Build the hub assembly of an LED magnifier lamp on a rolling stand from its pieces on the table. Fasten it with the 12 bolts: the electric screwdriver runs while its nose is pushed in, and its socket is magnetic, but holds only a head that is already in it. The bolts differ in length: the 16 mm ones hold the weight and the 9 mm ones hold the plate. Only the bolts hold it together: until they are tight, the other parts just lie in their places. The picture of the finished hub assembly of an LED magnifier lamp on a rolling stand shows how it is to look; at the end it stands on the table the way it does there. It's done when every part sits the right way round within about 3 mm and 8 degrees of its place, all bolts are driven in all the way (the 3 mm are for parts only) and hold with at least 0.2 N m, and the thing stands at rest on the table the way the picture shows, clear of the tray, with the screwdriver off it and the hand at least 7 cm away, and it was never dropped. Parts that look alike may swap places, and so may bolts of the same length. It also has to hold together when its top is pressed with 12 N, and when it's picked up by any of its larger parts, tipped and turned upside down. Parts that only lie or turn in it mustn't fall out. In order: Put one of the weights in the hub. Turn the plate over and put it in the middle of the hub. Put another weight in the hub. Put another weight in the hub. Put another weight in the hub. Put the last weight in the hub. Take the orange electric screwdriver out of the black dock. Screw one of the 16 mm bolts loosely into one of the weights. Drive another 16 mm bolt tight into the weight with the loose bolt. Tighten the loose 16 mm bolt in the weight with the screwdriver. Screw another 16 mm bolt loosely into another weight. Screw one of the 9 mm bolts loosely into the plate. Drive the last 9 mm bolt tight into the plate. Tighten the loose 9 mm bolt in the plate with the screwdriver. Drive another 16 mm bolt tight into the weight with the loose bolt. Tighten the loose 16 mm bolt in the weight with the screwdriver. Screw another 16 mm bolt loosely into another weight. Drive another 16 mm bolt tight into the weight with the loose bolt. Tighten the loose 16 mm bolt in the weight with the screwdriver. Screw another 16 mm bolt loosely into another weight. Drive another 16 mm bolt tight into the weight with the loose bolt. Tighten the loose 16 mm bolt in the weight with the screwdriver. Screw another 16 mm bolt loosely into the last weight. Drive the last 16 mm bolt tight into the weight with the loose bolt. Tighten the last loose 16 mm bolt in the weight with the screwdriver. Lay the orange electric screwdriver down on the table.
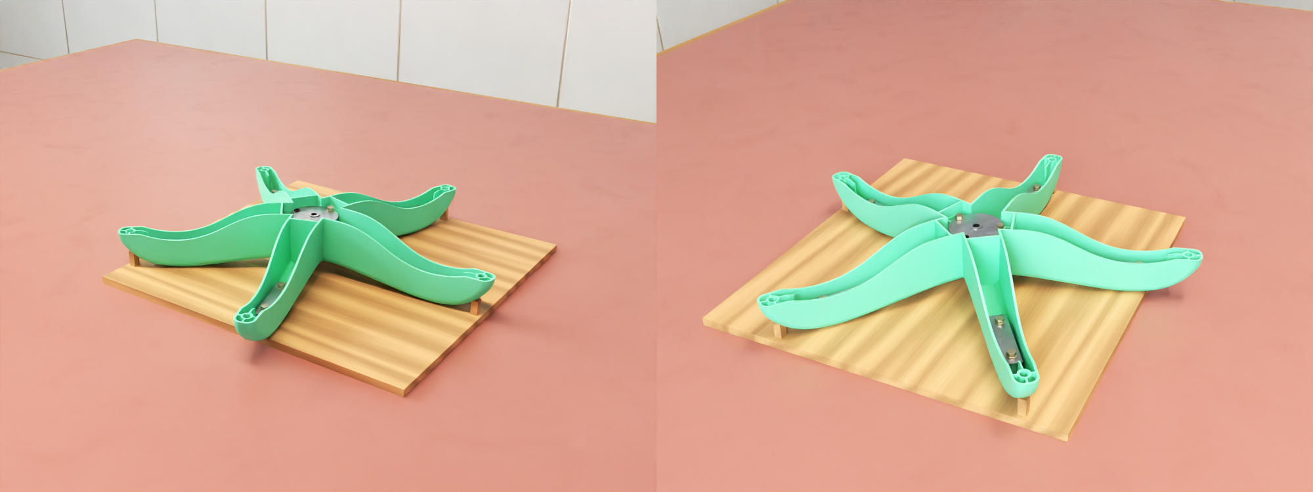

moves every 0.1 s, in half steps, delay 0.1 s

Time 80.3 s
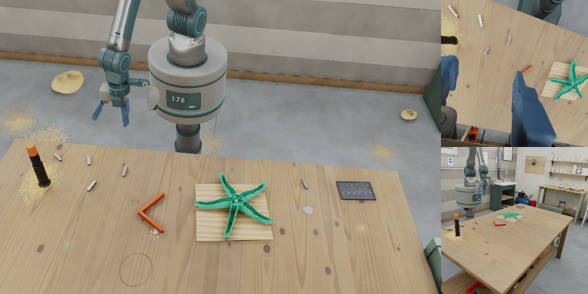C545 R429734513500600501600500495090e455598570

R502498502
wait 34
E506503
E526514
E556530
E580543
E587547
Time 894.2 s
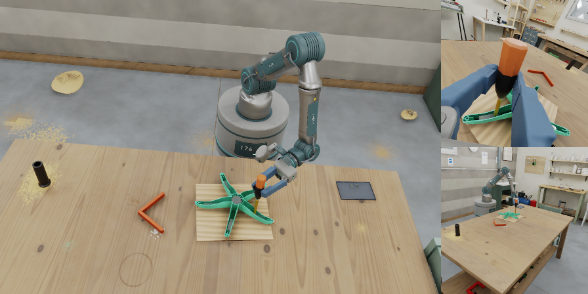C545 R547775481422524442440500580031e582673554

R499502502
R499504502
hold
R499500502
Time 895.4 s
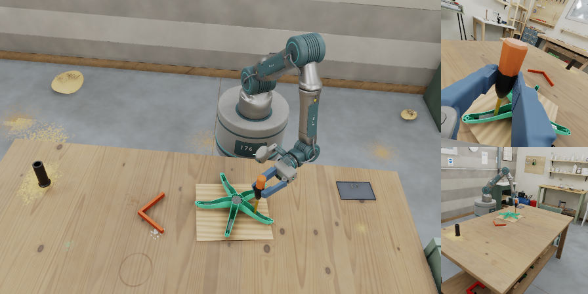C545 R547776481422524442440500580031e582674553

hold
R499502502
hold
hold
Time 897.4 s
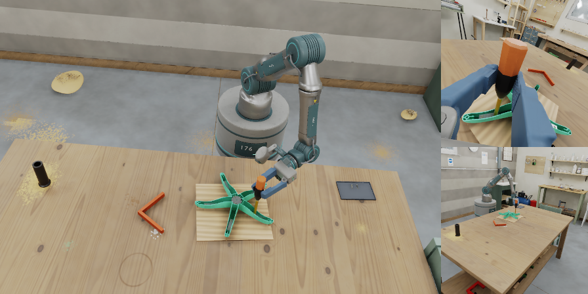C545 R547777481422524442440500580031e582674552

hold
hold
hold
hold
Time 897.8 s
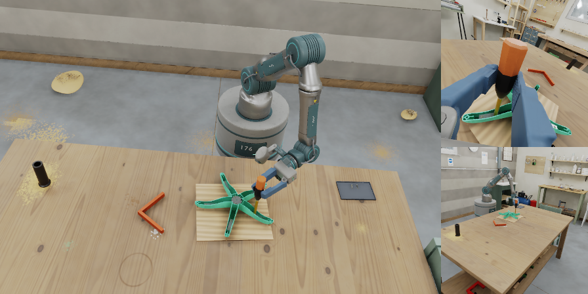C545 R547777481422524442440500580031e582674552

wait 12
R499500502
R502498501500500500500
R508496496504500508500
R518496489511500516500
R527498483515500523500
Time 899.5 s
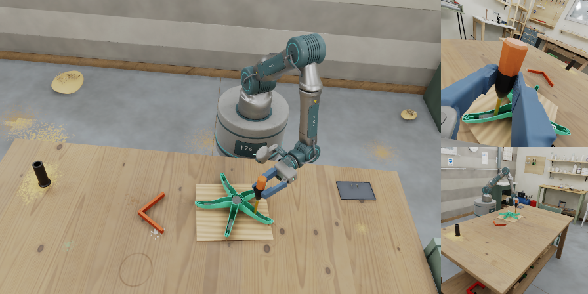C545 R547777480422523442440498580031e583675552

R530500482517498526500
R530502483516498526500
R529502485515498523500
R522504486513498520500
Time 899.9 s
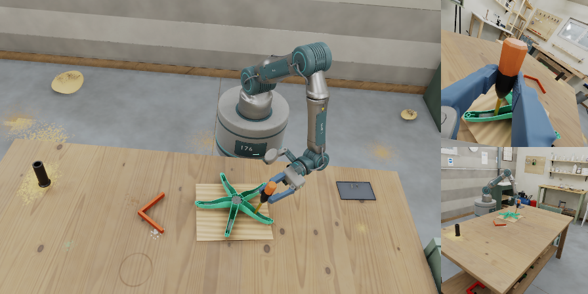C545 R554776476418515444443478579031e589681548

R518504491510498515500
R508502494506498508500
R502496499
R498488501
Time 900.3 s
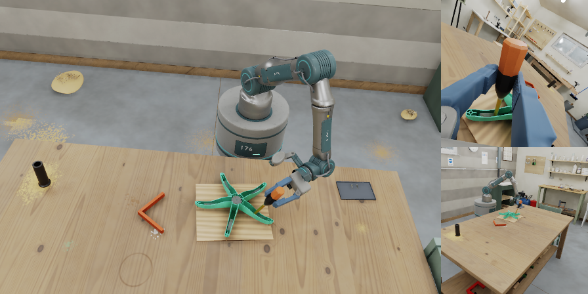C545 R558777474417509445446465576031e593685545

R498478501
R500470500
R503470501
hold
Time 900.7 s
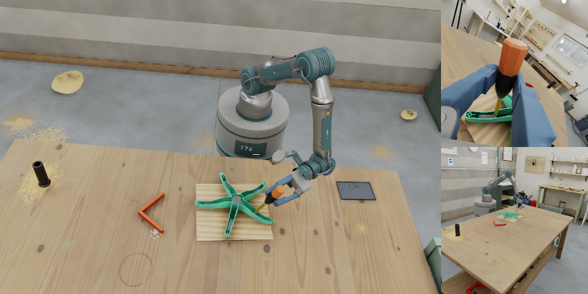C545 R558775473417509445445465576031e591683547

R501490502
hold
hold
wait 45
R506488506500498500500
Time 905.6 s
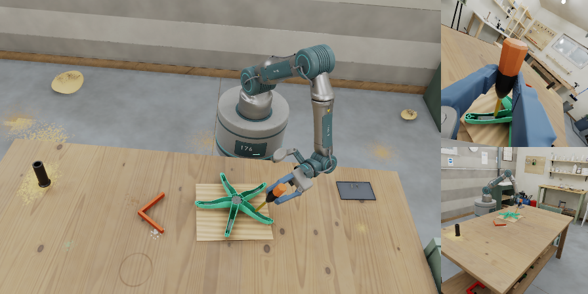C545 R559772473417509445445466576031e591682548

R518476511500496500500
R539470523499490496500
R558472532498486494500
R573478540498482494500
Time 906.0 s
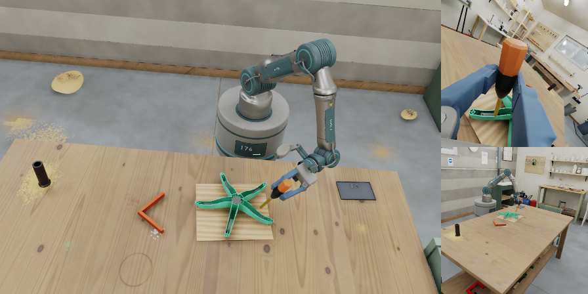C545 R565768476420510440441466573031e592678552

R584484544498478494500
R588488546498476494500
R588486548498476492500
R590488548498476492500
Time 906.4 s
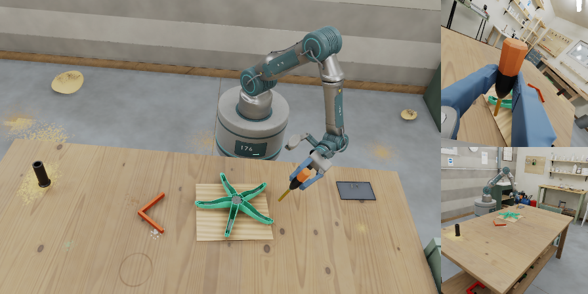C545 R580765484430512430430469565031e598673563

R593488547498476492500
R591492547498478490500
R590492549499478490500
R590496550499476490500
